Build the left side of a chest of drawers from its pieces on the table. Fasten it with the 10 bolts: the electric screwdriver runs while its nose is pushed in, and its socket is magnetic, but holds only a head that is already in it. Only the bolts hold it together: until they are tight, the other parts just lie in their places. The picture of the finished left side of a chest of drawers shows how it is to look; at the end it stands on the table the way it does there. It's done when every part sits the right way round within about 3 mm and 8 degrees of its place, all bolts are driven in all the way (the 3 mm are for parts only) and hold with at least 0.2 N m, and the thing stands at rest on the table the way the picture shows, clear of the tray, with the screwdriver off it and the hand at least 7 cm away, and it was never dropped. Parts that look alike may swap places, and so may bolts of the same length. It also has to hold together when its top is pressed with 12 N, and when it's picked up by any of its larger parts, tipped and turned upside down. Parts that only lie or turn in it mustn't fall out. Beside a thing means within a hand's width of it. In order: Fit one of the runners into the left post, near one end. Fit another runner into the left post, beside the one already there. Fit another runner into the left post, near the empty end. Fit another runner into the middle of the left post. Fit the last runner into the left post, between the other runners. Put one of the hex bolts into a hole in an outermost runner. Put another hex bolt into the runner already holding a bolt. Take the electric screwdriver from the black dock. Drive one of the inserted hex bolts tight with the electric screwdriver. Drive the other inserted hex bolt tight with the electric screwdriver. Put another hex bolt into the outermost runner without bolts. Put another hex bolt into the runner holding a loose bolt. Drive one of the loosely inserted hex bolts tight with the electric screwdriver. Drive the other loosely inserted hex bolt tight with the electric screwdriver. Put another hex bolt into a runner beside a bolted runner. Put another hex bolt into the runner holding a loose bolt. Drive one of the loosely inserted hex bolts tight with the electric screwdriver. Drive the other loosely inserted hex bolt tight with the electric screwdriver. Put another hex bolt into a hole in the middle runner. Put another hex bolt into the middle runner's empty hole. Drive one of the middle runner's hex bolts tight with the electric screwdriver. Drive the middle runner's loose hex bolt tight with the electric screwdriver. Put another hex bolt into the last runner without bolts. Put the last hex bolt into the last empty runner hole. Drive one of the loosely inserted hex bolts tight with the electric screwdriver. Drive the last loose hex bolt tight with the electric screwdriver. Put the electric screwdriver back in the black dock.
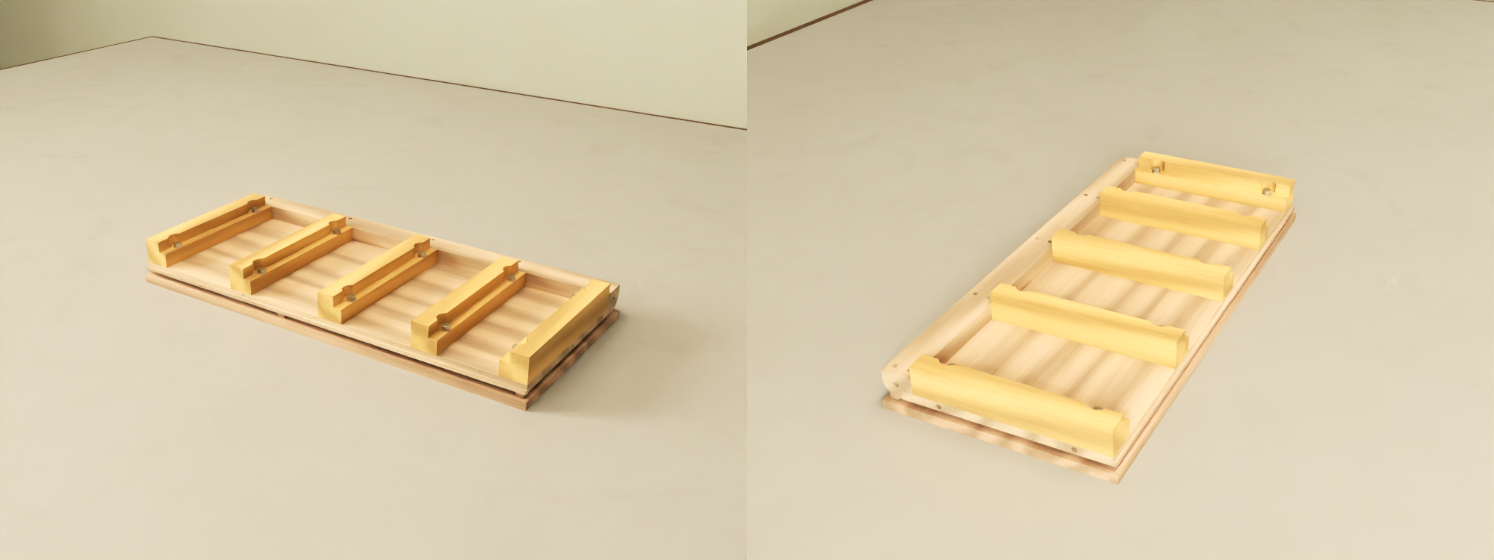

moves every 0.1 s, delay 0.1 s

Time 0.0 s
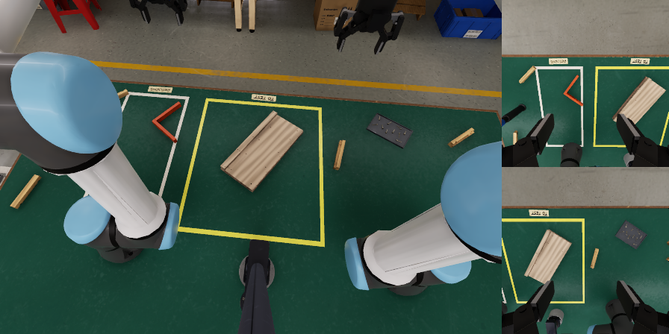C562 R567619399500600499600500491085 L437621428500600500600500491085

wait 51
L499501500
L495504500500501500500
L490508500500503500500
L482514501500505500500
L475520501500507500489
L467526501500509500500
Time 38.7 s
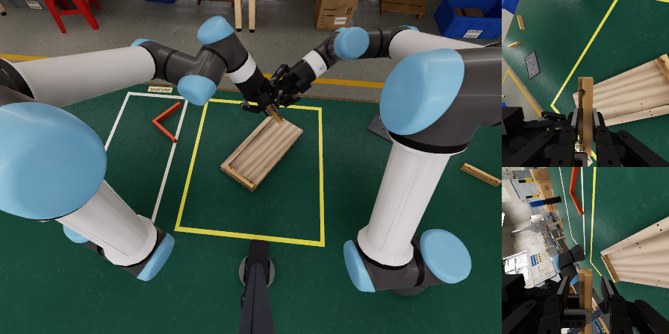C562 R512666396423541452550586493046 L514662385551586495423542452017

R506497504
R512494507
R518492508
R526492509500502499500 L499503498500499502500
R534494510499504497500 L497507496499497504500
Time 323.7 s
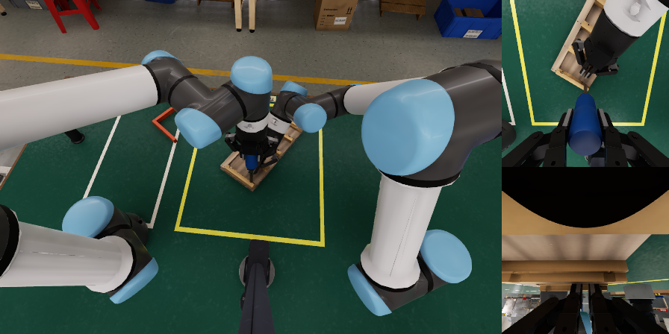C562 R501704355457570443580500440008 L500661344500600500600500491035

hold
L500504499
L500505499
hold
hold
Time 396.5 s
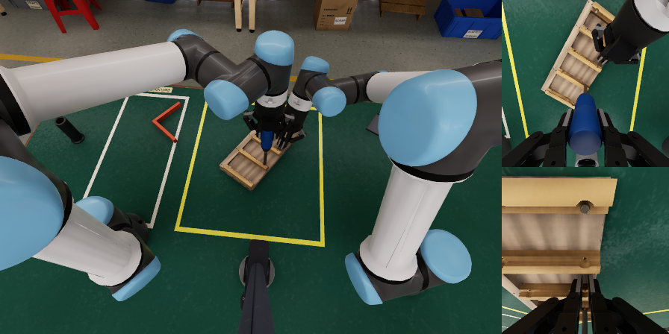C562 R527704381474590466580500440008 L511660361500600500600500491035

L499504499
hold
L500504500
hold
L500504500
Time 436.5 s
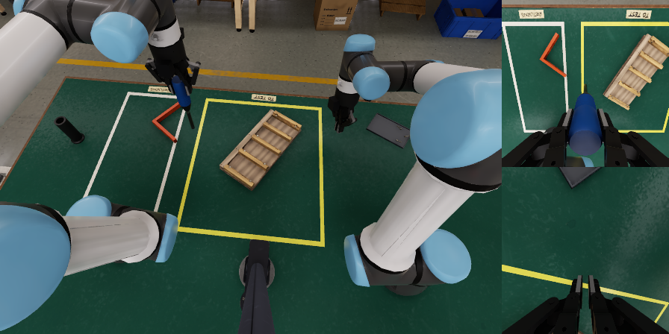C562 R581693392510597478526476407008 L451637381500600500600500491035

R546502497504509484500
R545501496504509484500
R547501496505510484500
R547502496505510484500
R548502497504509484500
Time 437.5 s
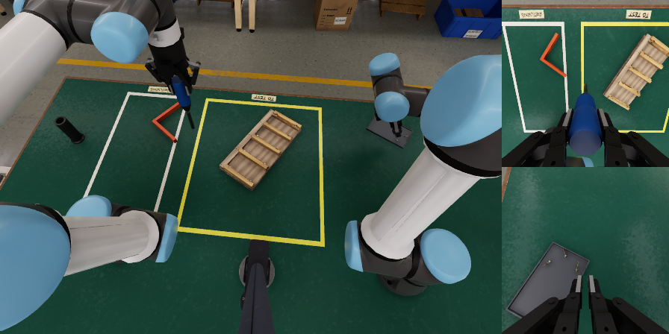C562 R632695389554582482479492403008 L451637381500600501600500491035

R529506498503506489500
R520506499502504492500
R512505500501502495500
R505504500
R501502500
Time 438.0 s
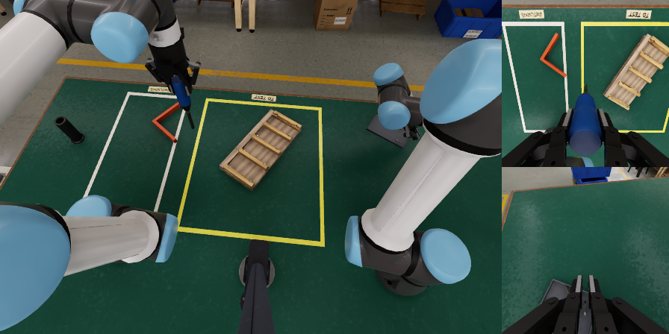C562 R644698388563575480470499404008 L451637381500600501600500491035

R500501500
hold
hold
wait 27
R498502500500501500500
R495504501500502500500
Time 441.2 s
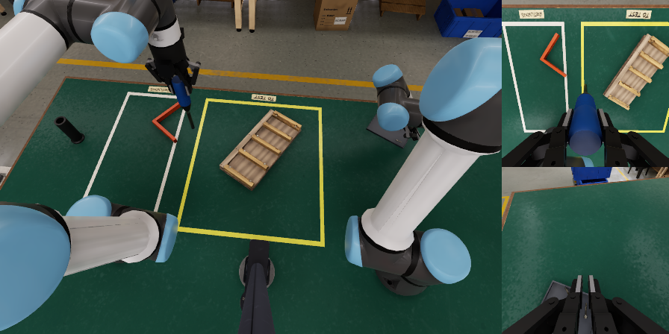C562 R644698388564574480471499404008 L451637381500600500600500491035

R490506503500503500500
R485509505500504500500
R485511505500504500500
R486511505500503500500
R491509503500502500500
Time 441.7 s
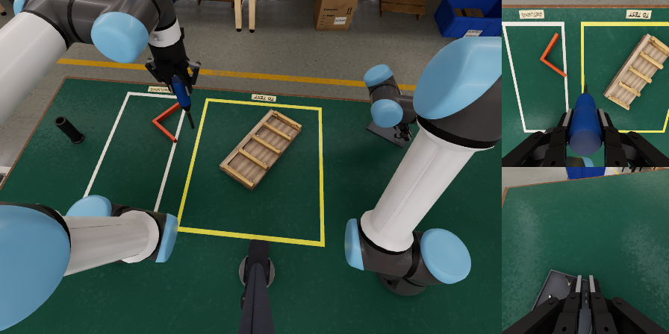C562 R638703390563574476465499406008 L451637381500600501600500491035

R496506501
hold
R500501500
hold
hold
hold
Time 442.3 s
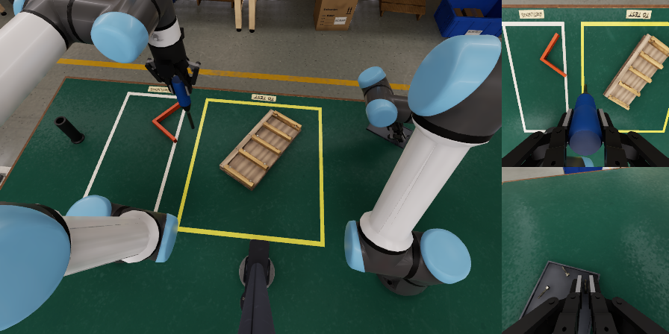C562 R636705391562574475464499407008 L451637381500600500600500491035

hold
R501501501
R501502501
R500503500
R500503499
R500503499
R500503500
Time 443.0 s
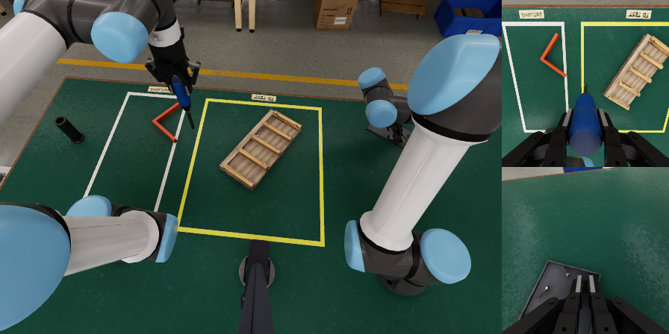C562 R636706391562574475464499407008 L451637381500600501600500491035

R500503500
R500500500
hold
hold
hold
hold
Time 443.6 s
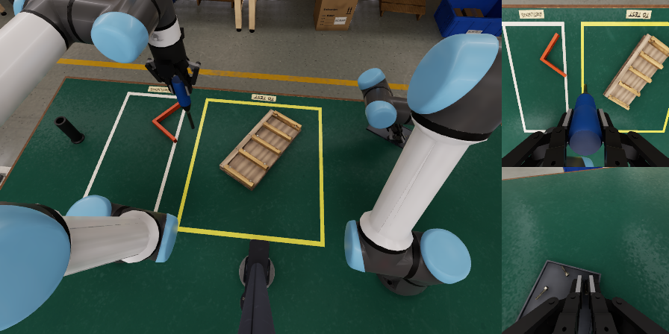C562 R636707391562574475464499407008 L451637381500600500600500491035

hold
hold
hold
R500501500
R500502500500501500492
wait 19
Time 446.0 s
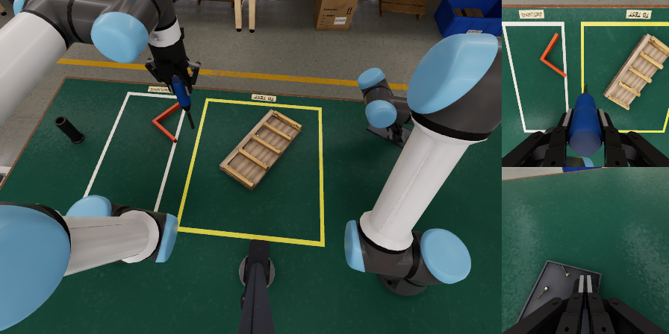C562 R636707391562574475463500407001 L451637381500600500600500491035

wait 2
R500501499
R500499499
R500496499
R500491499
R498488500500499501500
R493486500499498503500
R487486499498497505500
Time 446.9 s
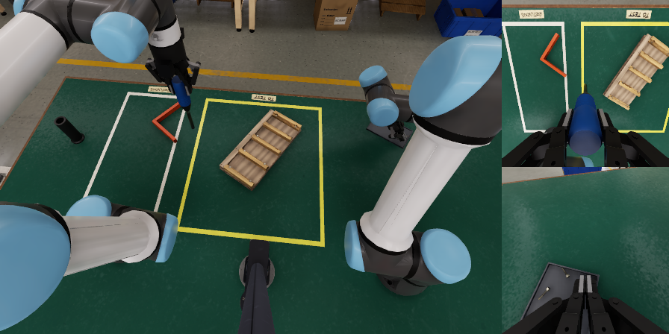C562 R636703391562575475464499407001 L451637381500600500600500491035

R480489499498495508500
R474494498497493511500
R469497497496491513500
R466499497496490514500
R464500497496490515500
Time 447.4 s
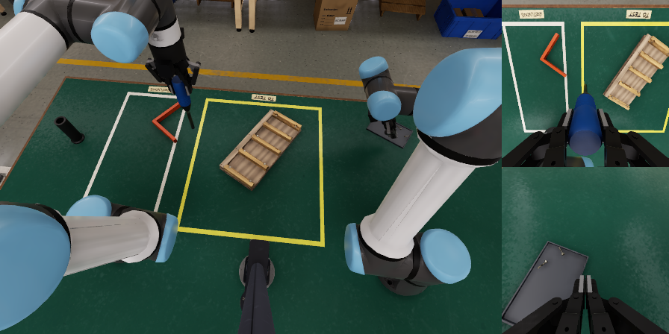C562 R622698389550584478478488403001 L451637381500600500600500491035

R462499498496490515500
R462499498496490515500
R463499499496491515500
R461499498496490516500
R461499498496490516500
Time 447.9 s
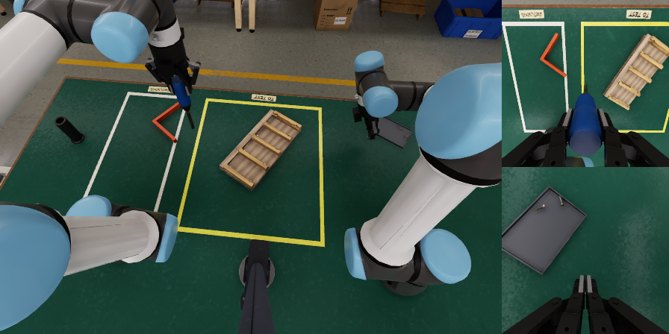C562 R601698388531593479501477403001 L451637381500600500600500491035

R461499498496490516500
R461499497496490515500
R462499497496490515500
R463499497496490515500
R464498497496490516500
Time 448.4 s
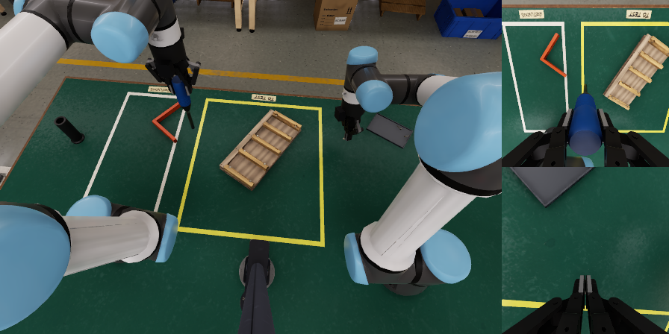C562 R580697386509596475527474407001 L451637381500600500600500491035

R464498497496490516500
R464499497496491515500
R463500497496491515500
R462500496495490515500
R462498497495490515500
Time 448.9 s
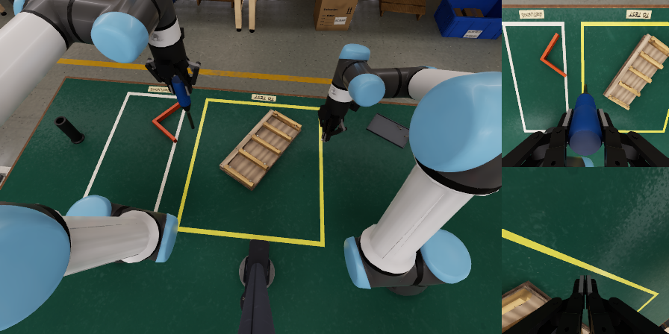C562 R560696383488594467550477417001 L451637381500600501600500491035

R462498497496490516500
R463498498496490516500
R463499497496490515500
R464500497496490515500
R466502498496491514500
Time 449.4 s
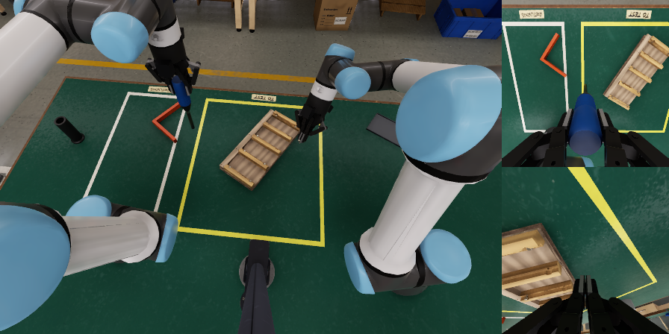C562 R539695381471585456571488430001 L451637381500600501600500491035

R468503497496492513500
R474506498497493511500
R482509499498495508500
R489510500498498505500
R494510501499499503500
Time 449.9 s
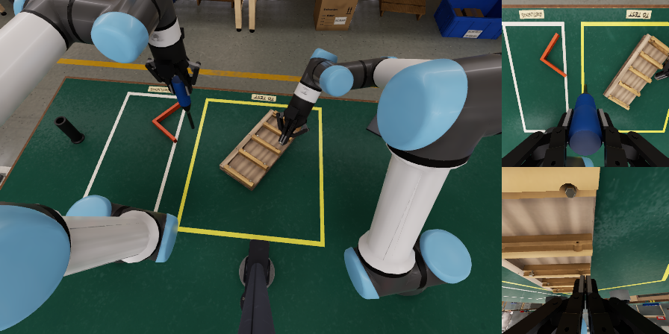C562 R525698380462576447580498441001 L451637381500600501600500491035

R498508501
R500505500
R500502500
R500501500
hold
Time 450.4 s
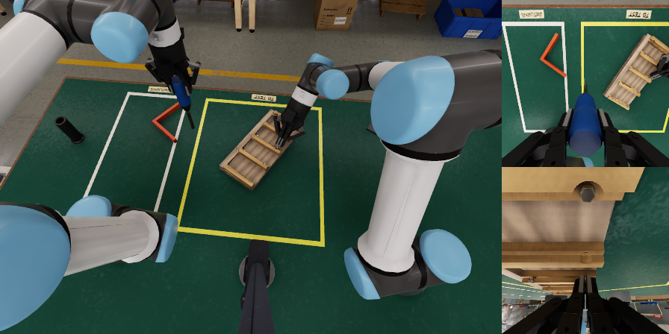C562 R524701380461575446581500441001 L451637381500600500600500491035

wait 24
R500501500
R500503499
R500504499
R500505499
R500504499
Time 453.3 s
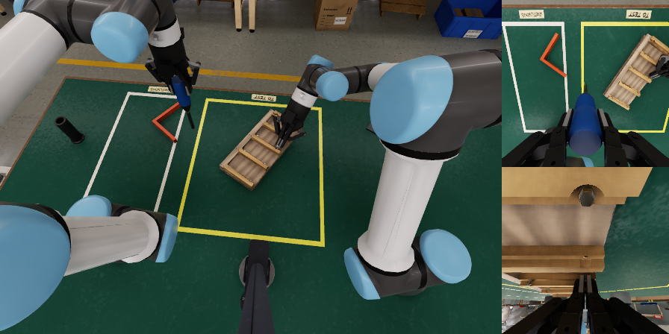C562 R524703380461575446581500441001 L451637381500600501600500491035

hold
hold
hold
hold
hold
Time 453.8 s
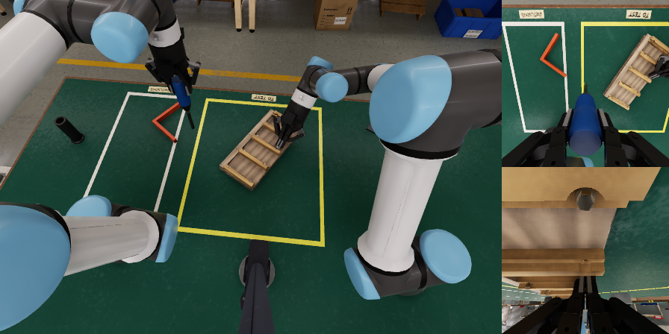C562 R524703380461575446581500441001 L451637381500600500600500491035

hold
hold
hold
hold
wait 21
R500500500500500500514
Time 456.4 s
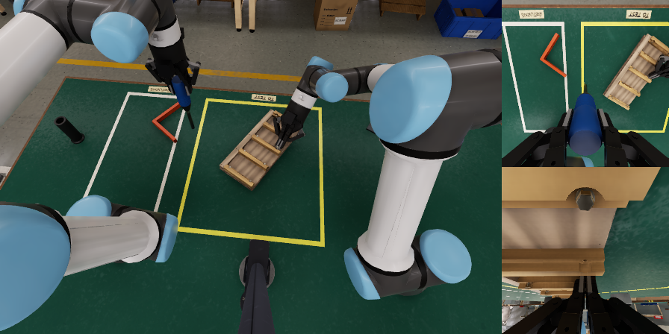C562 R524703380461575446581500441001 L451637381500600500600500491035

R500500500500500500508
hold
hold
R501500500
R501500501
